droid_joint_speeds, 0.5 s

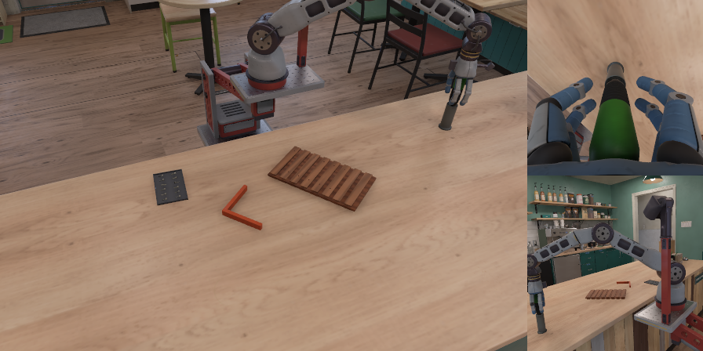R joints -49 52 61 0 67 79, 772 542 137, -1 0 -100, 86 -51 -1, 62, tips 18 -39 146, 18 39 146, -18 39 146, -18 -39 147. Torso joints 355. Base. Camera 1755 -606 928, -70 28 -66, 38 93 0

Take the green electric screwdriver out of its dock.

[0.00, 0.01, 0.01, 0.00, -0.02, 0.00, 0.51, 0.000, 0.000, 0.000, 0.000, 0.000, 0.000, 0.000, 0.000, 0.000, 0.000, 0.000, 0.000, 0.000, 0.000, 0.000, 0.000]
